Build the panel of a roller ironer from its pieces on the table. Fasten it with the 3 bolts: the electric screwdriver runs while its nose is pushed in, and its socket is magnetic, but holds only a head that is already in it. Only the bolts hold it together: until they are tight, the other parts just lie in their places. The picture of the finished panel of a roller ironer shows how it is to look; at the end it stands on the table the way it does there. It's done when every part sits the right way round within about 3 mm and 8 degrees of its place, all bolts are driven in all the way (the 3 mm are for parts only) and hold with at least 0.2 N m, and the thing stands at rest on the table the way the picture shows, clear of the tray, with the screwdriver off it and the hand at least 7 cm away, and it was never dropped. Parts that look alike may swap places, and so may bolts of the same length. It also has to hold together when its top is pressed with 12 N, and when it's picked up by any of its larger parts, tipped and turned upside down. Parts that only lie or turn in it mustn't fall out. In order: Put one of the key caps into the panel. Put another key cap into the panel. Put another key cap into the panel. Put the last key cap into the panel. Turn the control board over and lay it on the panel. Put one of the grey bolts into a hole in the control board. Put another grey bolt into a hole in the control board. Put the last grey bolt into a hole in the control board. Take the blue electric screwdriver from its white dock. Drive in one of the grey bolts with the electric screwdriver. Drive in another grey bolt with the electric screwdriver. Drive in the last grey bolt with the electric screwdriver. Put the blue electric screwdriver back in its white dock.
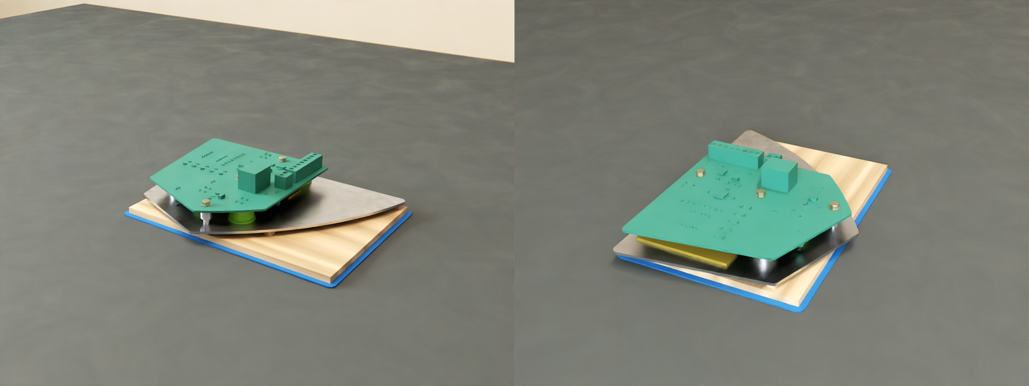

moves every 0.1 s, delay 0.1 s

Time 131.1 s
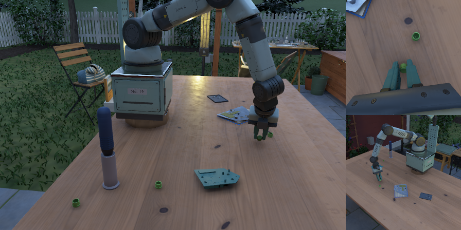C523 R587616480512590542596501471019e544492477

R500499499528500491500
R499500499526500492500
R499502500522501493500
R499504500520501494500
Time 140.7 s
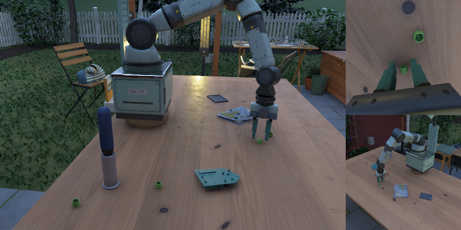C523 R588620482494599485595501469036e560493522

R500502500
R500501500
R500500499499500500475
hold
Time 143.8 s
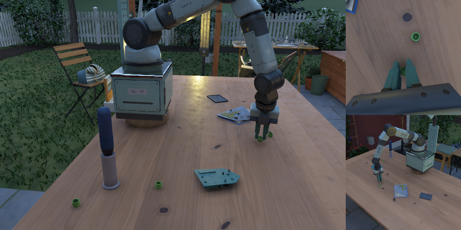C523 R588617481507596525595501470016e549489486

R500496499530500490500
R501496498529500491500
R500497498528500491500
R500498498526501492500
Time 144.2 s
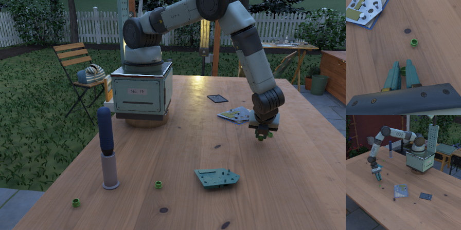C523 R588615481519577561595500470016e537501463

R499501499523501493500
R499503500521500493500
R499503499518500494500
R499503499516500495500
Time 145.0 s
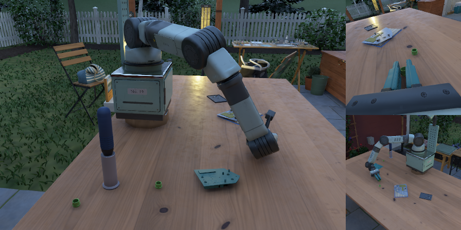C523 R588616480528533590595500470016e527531450

R500500500500500500500
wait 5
R500500500500500500520
hold
hold
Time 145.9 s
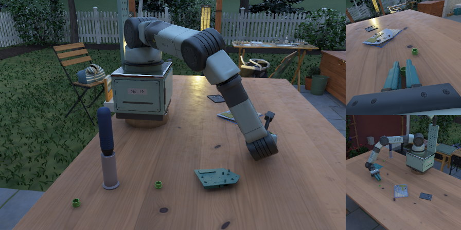C523 R587616479529532590595500470016e527532450

hold
hold
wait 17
R500499500
R500495500
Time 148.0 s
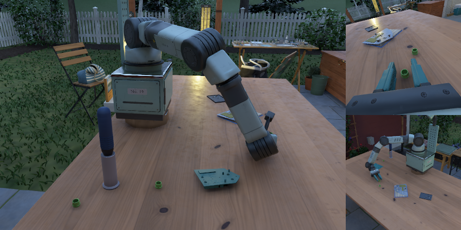C523 R587616479529532590595500470036e527532450

R500491500498500501500
R500489500493500502500
R501490500487500504500
R501495499480500507500
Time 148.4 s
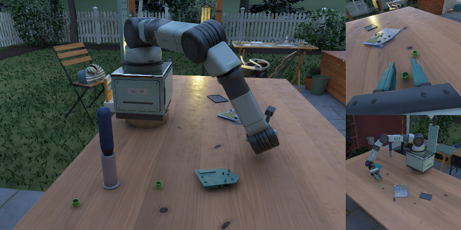C523 R588612480528538588595500470036e527526450

R501500499475500508500
R500503499473500509500
R500503499472500509500
R500503498470499509500
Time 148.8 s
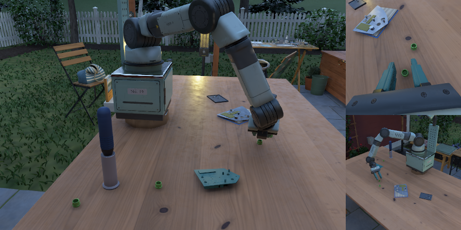C523 R588613479522569569595500470036e532507457

R498503497471499509500
R498502498471500510500
R498502498471500510500
R499501497473500509500
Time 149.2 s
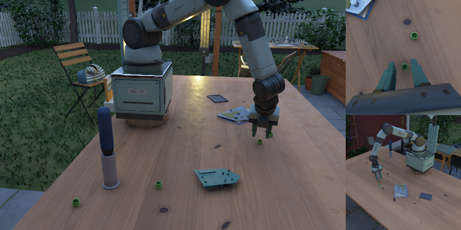C523 R587614479511593535595500470036e542490475

R499500497475500508500
R500499498481500506500
R500499499487499504500
R500500499
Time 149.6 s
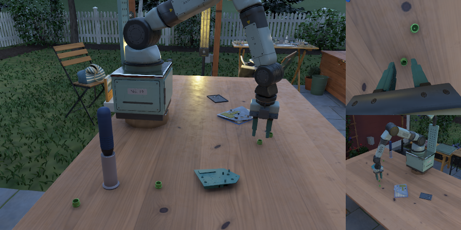C523 R587614477501600504595500470036e552485499

R500501500498500501500
hold
hold
hold
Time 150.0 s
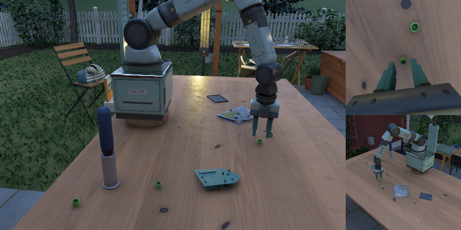C523 R587614478500600501596500470036e554485504

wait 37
R500503500
R500506500
R500511500
R501514499
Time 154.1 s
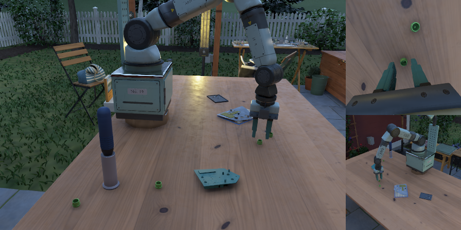C523 R587616478500600501596500470036e554486503

R501512500
R501508500
hold
hold
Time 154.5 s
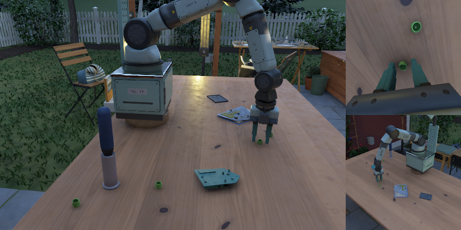C523 R587620477500600501596500470036e556490502

R500500500500500500472
hold
hold
hold
hold
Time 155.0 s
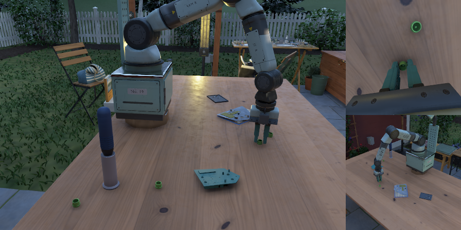C523 R587620477500600501596500470017e556490502

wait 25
R499499500
R499494500
R499486501
R500477505
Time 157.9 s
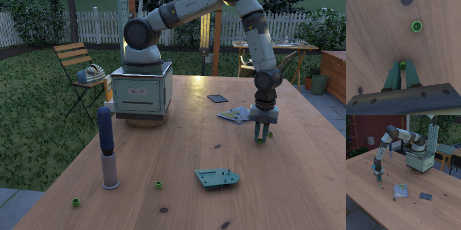C523 R587618477500600501596500470016e556489502

R501474513500501500500
R503479526500502500500
R503488539500503501500
R503496550500503501500
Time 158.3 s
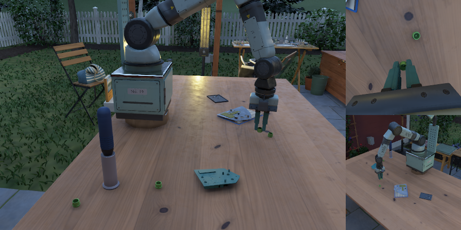C523 R587609485500600501595500469016e553481508

R503500555500504500500
R504500557500504500500
R504498556500504500500
R504496556500504500500
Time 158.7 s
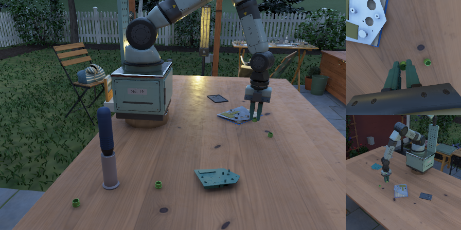C523 R588609507500600500593501464016e554479525

R503498558500504500500
R503501557500504500500e495501538
R502504553500503500500
R501508540501503500500
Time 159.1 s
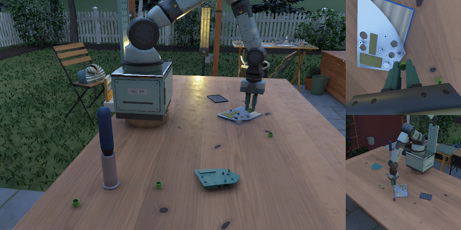C523 R589608531499600500591501458016e552479542

R500511528
R501511513
R501508504
hold
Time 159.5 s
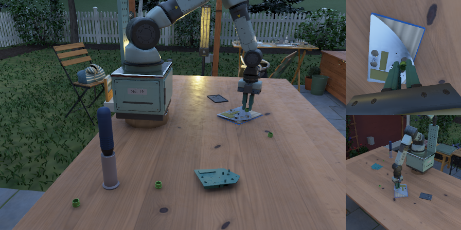C523 R590612541499600501590501456016e552482550

hold
R500500500
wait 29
R500503500
R501505499
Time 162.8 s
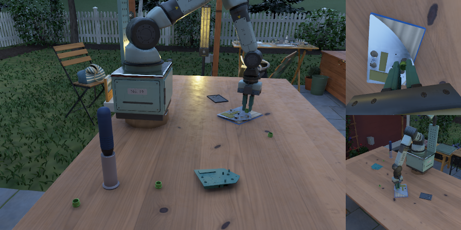C523 R590613541499600501590501456016e552483549

R501507499
R501507499
R501506500
R502505500
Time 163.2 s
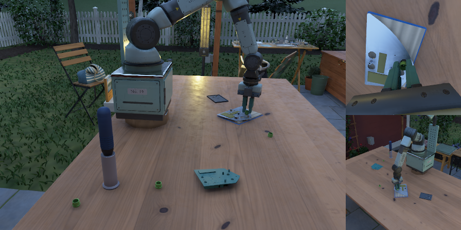C523 R590616541499600501590501456016e553485549

R502504500
R501503500
R500502500
R499503500
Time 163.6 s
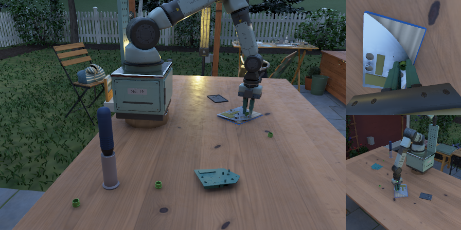C523 R590617540499600501590501456016e554486549

hold
hold
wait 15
R499502501
hold
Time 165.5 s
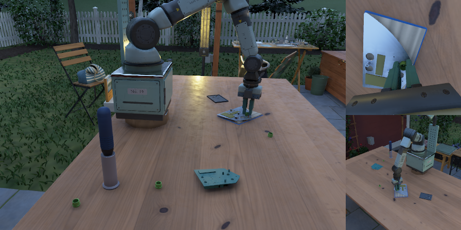C523 R590617540499600501590501456016e554486549

hold
hold
hold
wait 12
R499500500500500500515
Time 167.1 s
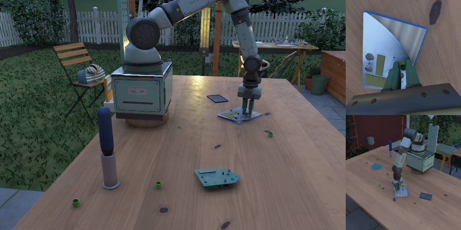C523 R590618541500600501590501456016e554486549

R499500500500500500509
hold
hold
hold
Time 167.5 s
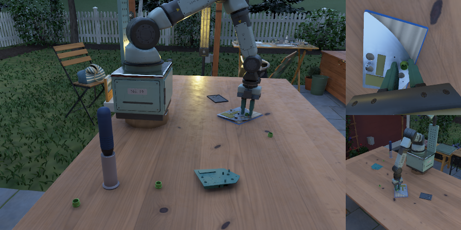C523 R590618541500600501590501456025e554486549

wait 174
R500497500
R500493500
R501486496500498500500
R503481490500496500511
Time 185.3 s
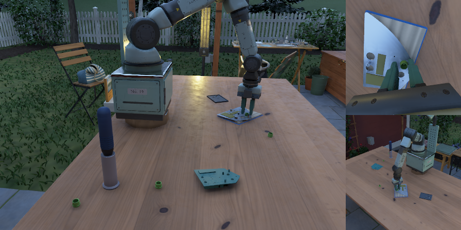C523 R590617541500600501590501456025e554485549

R507482476500491500500
R510488463500485500500
R510496453500481501500
R509500446500478500500
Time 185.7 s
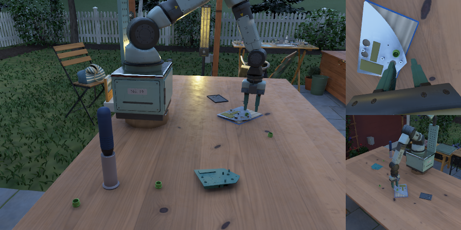C523 R592610532500600501595501468036e553481542

R509502446500478500500
R511502444500477500500
R511502450500478500500
R511501453500480500500
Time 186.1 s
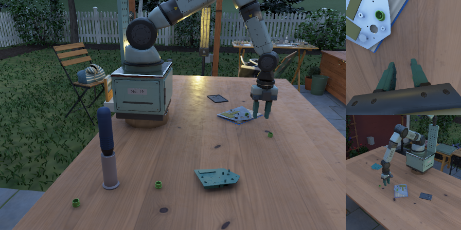C523 R597610509499600501600501500036e556483524

R511500463500485499500
R508500475500490500500
R504500488499495500500
hold
